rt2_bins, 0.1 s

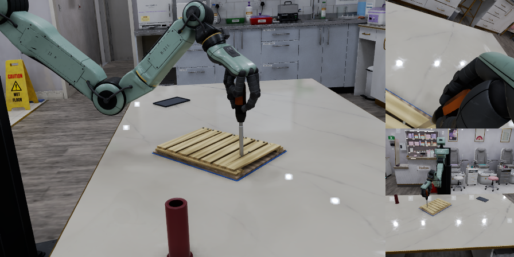R 760 5 175, 0 2 -100, 86 -51 -1, 19, tips 20 37 148, 31 73 149, 8 77 149, -13 51 67. Base. Camera 870 -999 445, -23 92 -32, 97 22 -5

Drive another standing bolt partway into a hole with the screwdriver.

0 128 128 133 128 128 128 246 128 128 128 128 128 128 128 128 128 128 128 128 128 128 128
